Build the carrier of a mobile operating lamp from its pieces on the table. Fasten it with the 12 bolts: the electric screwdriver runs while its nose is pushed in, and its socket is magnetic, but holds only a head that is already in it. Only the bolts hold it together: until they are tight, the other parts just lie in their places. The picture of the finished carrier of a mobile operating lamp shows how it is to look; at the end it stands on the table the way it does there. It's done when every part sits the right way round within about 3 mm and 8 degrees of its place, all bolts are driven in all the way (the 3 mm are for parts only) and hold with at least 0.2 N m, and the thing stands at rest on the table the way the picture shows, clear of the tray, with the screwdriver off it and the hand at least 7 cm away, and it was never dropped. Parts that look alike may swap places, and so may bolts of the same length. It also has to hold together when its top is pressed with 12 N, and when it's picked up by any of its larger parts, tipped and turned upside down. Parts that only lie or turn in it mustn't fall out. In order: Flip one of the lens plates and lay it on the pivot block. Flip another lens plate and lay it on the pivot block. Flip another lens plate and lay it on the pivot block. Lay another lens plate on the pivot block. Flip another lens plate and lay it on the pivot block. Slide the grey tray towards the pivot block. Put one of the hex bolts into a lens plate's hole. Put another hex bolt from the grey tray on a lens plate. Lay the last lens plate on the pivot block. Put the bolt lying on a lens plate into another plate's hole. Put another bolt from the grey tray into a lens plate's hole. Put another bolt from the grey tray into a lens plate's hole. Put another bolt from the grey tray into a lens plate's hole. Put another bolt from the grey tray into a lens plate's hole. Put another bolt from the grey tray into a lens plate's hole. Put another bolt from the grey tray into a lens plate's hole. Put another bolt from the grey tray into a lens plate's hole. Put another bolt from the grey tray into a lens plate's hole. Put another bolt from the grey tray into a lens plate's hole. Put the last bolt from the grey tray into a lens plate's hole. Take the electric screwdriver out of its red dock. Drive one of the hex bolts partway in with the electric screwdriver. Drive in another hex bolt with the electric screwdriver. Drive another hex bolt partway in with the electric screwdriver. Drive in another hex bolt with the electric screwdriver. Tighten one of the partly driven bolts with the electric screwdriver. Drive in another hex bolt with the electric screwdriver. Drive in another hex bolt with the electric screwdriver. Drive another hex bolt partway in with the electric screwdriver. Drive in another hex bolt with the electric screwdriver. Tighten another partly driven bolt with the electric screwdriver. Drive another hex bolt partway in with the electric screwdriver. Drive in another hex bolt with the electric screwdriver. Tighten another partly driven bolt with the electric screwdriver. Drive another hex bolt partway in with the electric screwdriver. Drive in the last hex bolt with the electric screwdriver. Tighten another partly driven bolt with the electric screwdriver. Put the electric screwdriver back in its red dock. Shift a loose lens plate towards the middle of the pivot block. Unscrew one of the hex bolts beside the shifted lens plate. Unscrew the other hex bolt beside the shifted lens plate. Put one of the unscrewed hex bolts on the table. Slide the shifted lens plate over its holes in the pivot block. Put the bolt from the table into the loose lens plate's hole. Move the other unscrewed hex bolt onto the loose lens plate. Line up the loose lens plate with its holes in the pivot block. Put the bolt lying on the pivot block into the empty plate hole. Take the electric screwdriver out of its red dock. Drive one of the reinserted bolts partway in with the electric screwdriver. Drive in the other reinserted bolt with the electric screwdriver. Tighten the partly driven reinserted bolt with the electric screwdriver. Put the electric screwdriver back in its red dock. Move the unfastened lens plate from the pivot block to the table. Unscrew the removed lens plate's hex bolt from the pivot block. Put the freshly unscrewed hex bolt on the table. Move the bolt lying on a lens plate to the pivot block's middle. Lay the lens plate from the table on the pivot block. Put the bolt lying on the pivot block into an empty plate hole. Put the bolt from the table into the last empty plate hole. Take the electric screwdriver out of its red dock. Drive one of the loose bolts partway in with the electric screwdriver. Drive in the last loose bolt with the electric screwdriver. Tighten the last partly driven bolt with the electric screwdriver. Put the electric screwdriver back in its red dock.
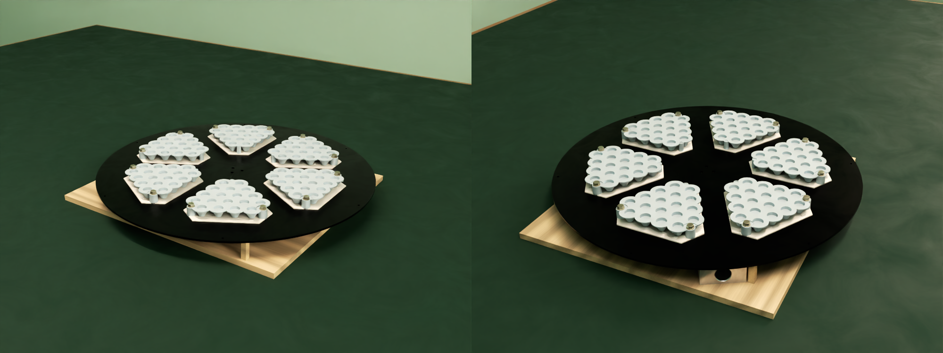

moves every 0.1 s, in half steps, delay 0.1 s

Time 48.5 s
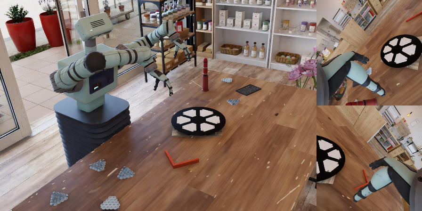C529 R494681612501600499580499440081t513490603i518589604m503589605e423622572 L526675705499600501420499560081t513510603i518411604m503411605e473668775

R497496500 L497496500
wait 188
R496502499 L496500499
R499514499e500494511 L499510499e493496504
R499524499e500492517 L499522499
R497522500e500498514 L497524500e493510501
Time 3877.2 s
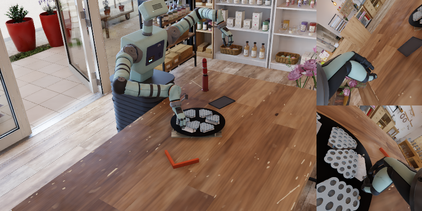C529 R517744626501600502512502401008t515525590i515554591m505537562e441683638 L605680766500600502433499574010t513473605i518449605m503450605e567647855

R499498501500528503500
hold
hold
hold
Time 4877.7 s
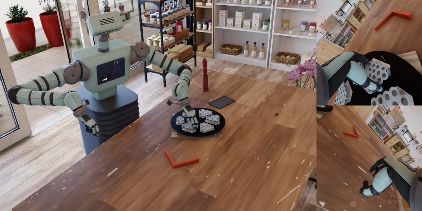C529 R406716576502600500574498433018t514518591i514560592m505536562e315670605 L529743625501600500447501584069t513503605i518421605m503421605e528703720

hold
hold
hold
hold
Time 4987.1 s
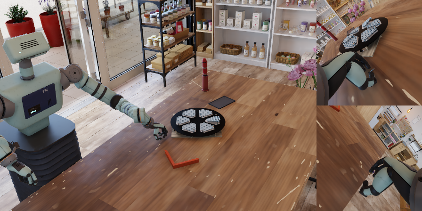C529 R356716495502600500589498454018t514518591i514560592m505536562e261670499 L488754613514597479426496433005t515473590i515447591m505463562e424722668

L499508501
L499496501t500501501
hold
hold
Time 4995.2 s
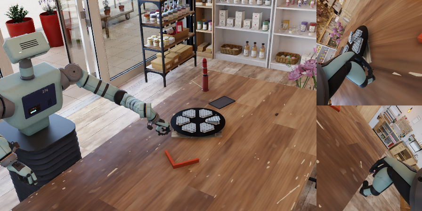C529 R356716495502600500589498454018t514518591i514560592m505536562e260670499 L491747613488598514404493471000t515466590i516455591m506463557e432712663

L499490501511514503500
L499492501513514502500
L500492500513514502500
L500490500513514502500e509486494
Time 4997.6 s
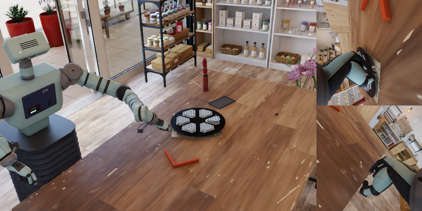C529 R356716495502600500589498454018t514518591i514560592m505536562e260670499 L494739612512573567405488530000t515466590i516455591m506463557e437704661

L499492501511514497500
L500492503511514497500
L500492503511514494500
L497494503511514494500t500499499
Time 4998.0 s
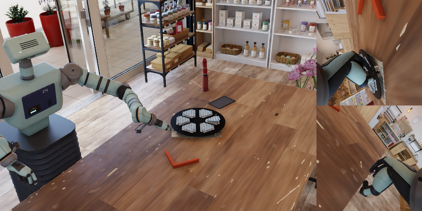C529 R356716495502600500589498454018t514518591i514560592m505536562e260670499 L494737613522566572409488539000t515466590i516455591m506463557e438703662

L499494504511514497500
L500492503511514497500
L500492503513514496500
L500492503513514496500
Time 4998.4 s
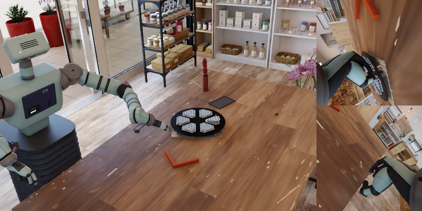C529 R356716495502600500589498454018t514518591i514560592m505536562e260670499 L494736613532558575413487547000t515466590i516455591m506463557e438702664

L500492503510512496500
L499492504510512496500
L501490504510514496500e507484510
L507490504509516497500
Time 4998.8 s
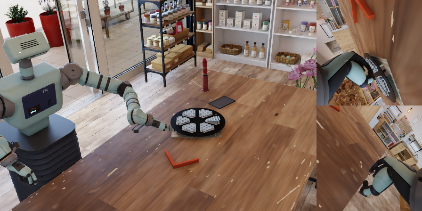C529 R356716495502600500589498454018t514518591i514560592m505536562e261670499 L495735613541551576418485555000t515466590i516455591m506463557e439699666

L518488510504516499500
L524486513501518499500
L525486514500518500500
L525486514499518501500
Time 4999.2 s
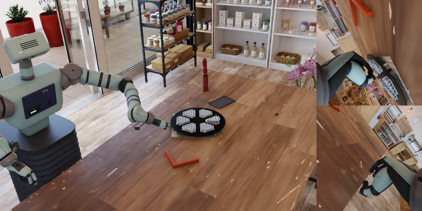C529 R356716495502600500589498454018t514518591i514560592m505536562e260670499 L499732614552547571426484565000t515466590i516455591m506463557e440694672

L525486514499518501500
L527488516500518500500
L527494519500518500500
L528498517500518500500
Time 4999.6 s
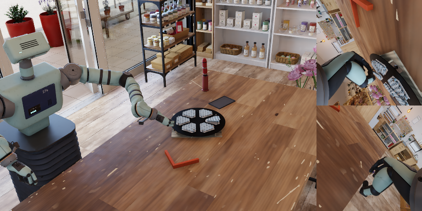C529 R356716495502600500589498454018t514518591i514560592m505536562e261670499 L506730617561547564435483574000t515466590i516455591m506463557e440689678

L530498516500520500500t499499500
L528498514499520499500
L527498516497518500500
L527498516500518500500t500499500
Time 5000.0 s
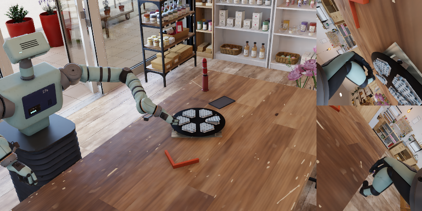C529 R356716495502600500589498454018t514518591i514560592m505536562e261670499 L512731620570547554447484583000t515466590i516455591m506463557e440685683

L528502514500518500500
L525506512500516500500
L513518510499510501500
L504528510
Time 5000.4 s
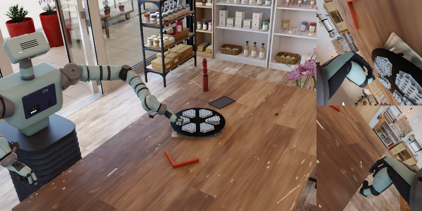C529 R356716495502600500589498454018t514518591i514560592m505536562e261670499 L518733622575547545457483589000t515465590i516455591m506463557e439684685

L501532504500502500500
L500530500
L500520500
L499510501
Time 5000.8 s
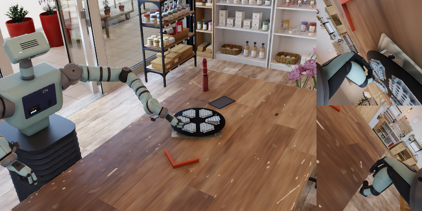C529 R356716495502600500589498454018t514518591i514560592m505536562e261670499 L519740623576548544458483589000t515465590i516455591m506463557e439688684

hold
hold
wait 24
L499498501
L499500501
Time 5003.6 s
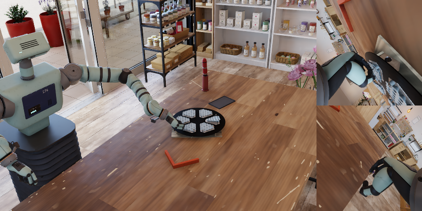C529 R356716495502600500589498454018t514518591i514560592m505536562e261670499 L519741623576548544458483589000t515465590i516455591m506463557e439689684

hold
L499498501
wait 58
L497498503
L497500503
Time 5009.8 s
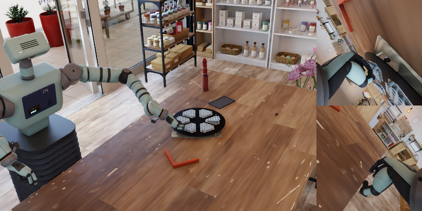C529 R356716495502600500589498454018t514518591i514560592m505536562e261670499 L519742623576548544458483589000t515465590i516455591m506463557e439689684

L500500503
hold
L497498503
Le501496496
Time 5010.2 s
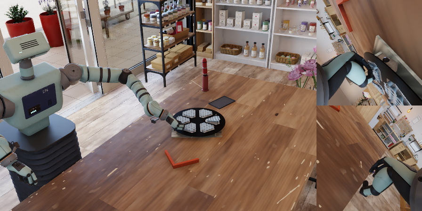C529 R356716495502600500589498454018t514518591i514560592m505536562e261670499 L519742623576548544458483589000t515465590i516455591m506463557e439689684

L499496501
hold
hold
hold
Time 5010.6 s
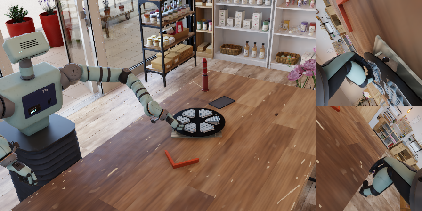C529 R356716495502600500589498453018t514518591i514560592m505536562e261670499 L519742623576548544458483589000t515465590i516455591m506463557e439688684

hold
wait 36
Lt501499500
hold
hold
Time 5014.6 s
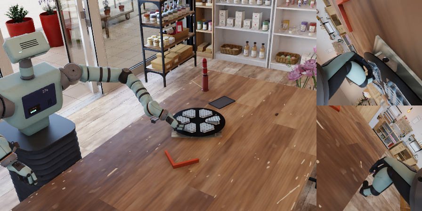C529 R356716495502600500589498454018t514518591i514560592m505536562e261670499 L519742623576548544458483589000t515465590i516455591m506463557e439688684

hold
hold
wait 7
Lt500499500
hold
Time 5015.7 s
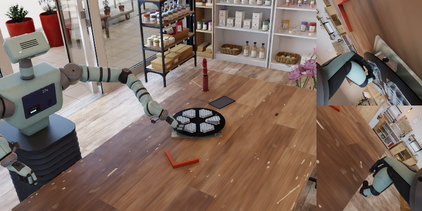C529 R356716495502600500589498454018t514518591i514560592m505536562e261670499 L519742623576548544458483589000t515465590i516455591m506463557e439688684

hold
Li501502499
hold
hold
hold
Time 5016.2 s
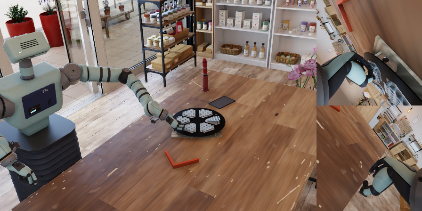C529 R356716495502600500589498454018t514518591i514560592m505536562e261670499 L519742623576548544458483589000t515465590i516455591m506463557e439688684

L499498501
hold
L499500501
hold
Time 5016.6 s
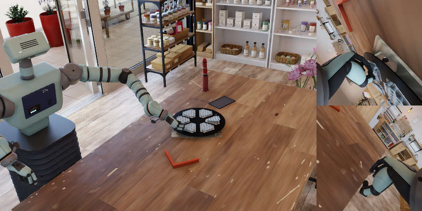C529 R356716495502600500589498454018t514518591i514560592m505536562e261670499 L519742623576548544458483589000t515465590i517455591m506463557e439689683

hold
L497498500
hold
hold
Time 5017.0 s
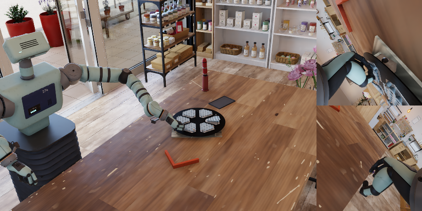C529 R356716495502600500589498454018t514518591i514560592m505536562e261670499 L519743623576548544458483589000t515465590i517455591m506463557e439689683

hold
hold
hold
hold
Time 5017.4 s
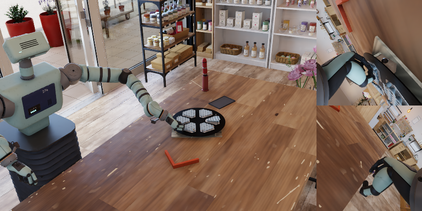C529 R356716495502600500589498454018t514518591i514560592m505536562e261670499 L519743623576548544458483589000t515465590i517455591m506463557e439689683

hold
hold
hold
hold
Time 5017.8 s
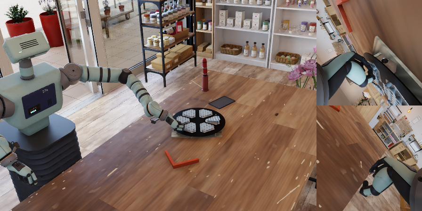C529 R356716495502600500589498454018t514518591i514560592m505536562e261670499 L519743623576548544458483589000t515465590i517455591m506463557e439689683

hold
hold
hold
hold
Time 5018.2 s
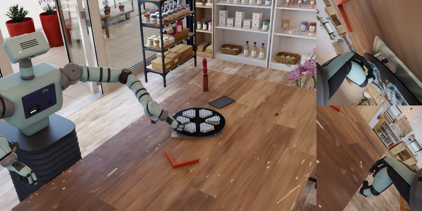C529 R356716495502600500589498454018t514518591i514560592m505536562e261670499 L519743623576548544458483589000t515465590i517455591m506463557e439689683

hold
hold
hold
hold
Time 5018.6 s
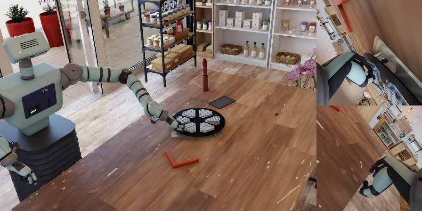C529 R356716495502600500589498454018t514518591i514560592m505536562e261670499 L519743623576548544458483589000t515465590i517455591m506463557e439689683

hold
hold
hold
hold
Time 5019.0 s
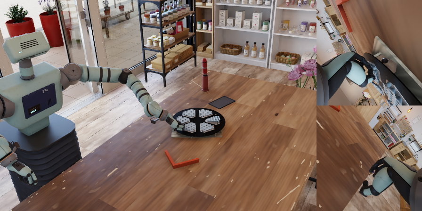C529 R356716495502600500589498454018t514518591i514560592m505536562e261670499 L519743623576548544458483589000t515465590i517455591m506463557e439689683

hold
hold
hold
hold
hold
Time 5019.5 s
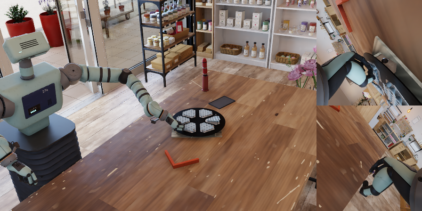C529 R356716495502600500589498454018t514518591i514560592m505536562e261670499 L519743623576548544458483589000t515465590i517455591m506463557e439689683

hold
hold
hold
hold
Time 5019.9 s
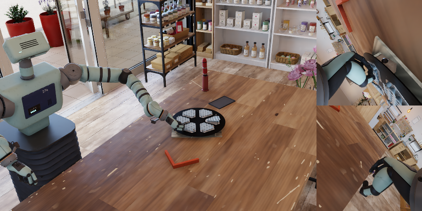C529 R356716495502600500589498454018t514518591i514560592m505536562e261670499 L519743623576548544458483589000t515465590i517455591m506463557e439689683

hold
hold
hold
hold
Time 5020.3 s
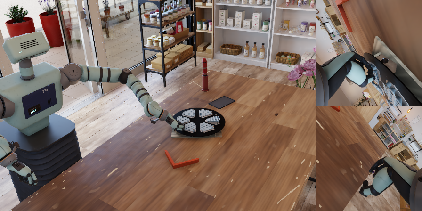C529 R356716495502600500589498454018t514518591i514560592m505536562e261670499 L519743623576548544458483589000t515465590i517455591m506463557e439689683

hold
hold
hold
hold
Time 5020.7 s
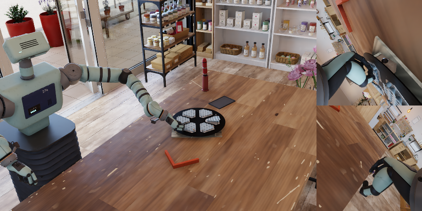C529 R356716495502600500589498454018t514518591i514560592m505536562e261670499 L519743623576548544458483589000t515465590i517455591m506463557e439689683

hold
hold
hold
hold
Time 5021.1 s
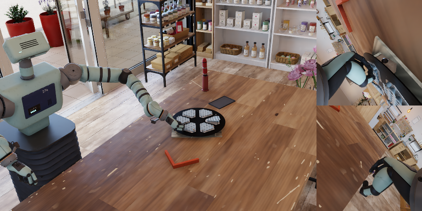C529 R356716495502600500589498454018t514518591i514560592m505536562e261670499 L519743623576548544458483589000t515465590i517455591m506463557e439689683

hold
hold
hold
hold
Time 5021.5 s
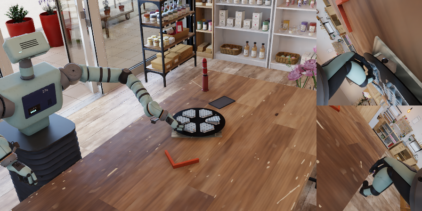C529 R356716495502600500589498454018t514518591i514560592m505536562e261670499 L519743623576548544458483589000t515465590i517455591m506463557e439689683

hold
hold
hold
hold
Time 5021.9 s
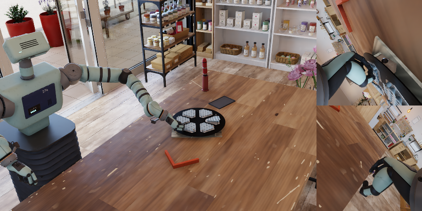C529 R356716495502600500589498454018t514518591i514560592m505536562e261670499 L519743623576548544458483589000t515465590i517455591m506463557e439689683

hold
hold
hold
hold
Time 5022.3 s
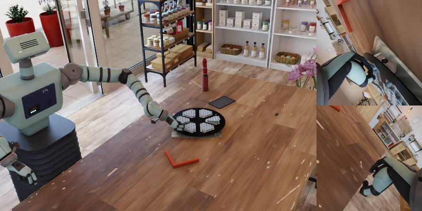C529 R356716495502600500589498454018t514518591i514560592m505536562e261670499 L519743623576548544458483589000t515465590i517455591m506463557e439689683

hold
hold
hold
hold
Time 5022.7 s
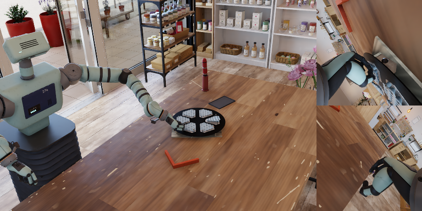C529 R356716495502600500589498454018t514518591i514560592m505536562e261670499 L519743623576548544458483589000t515465590i517455591m506463557e439689683

hold
hold
hold
hold
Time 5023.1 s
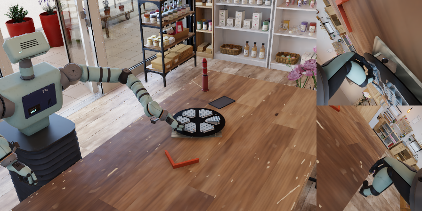C529 R356716495502600500589498454018t514518591i514560592m505536562e261670499 L519743623576548544458483589000t515465590i517455591m506463557e439689683

hold
hold
hold
hold
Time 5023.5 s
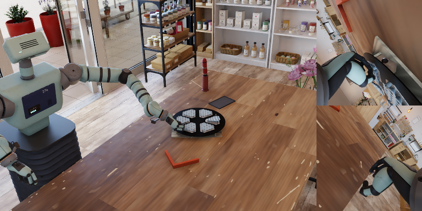C529 R356716495502600500589498454018t514518591i514560592m505536562e261670499 L519743623576548544458483589000t515465590i517455591m506463557e439689683

hold
hold
hold
hold
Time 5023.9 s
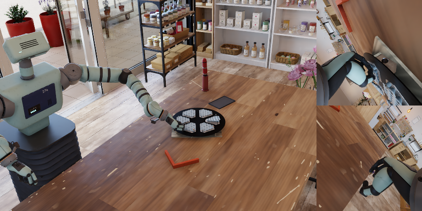C529 R356716495502600500589498454018t514518591i514560592m505536562e261670499 L519743623576548544458483589000t515465590i517455591m506463557e439689683

hold
hold
hold
hold
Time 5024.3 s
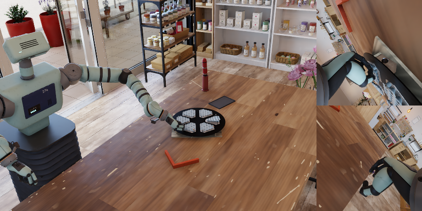C529 R356716495502600500589498454018t514518591i514560592m505536562e261670499 L519743623576548544458483589000t515465590i517455591m506463557e439689683

hold
hold
hold
hold
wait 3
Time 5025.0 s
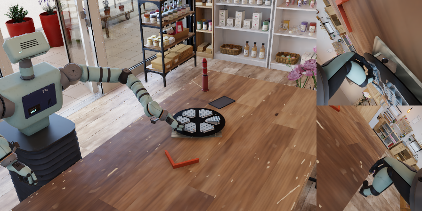C529 R356716495502600500589498454018t514518591i514560592m505536562e261670499 L519743623576548544458483589000t515465590i517455591m506463557e439689683

hold
hold
hold
hold
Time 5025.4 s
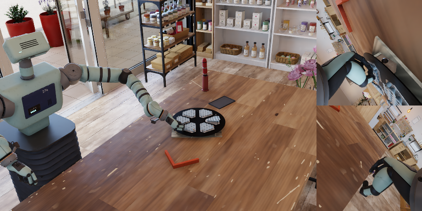C529 R356716495502600500589498454018t514518591i514560592m505536562e261670499 L519743623576548544458483589000t515465590i517455591m506463557e439689683

hold
hold
hold
hold
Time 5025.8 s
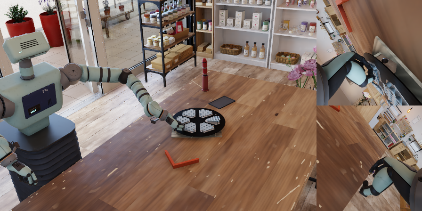C529 R356716495502600500589498454018t514518591i514560592m505536562e261670499 L519743623576548544458483589000t515465590i517455591m506463557e439689683

hold
L499496501499500499500
L499496501499500496500
L499496501499500496500
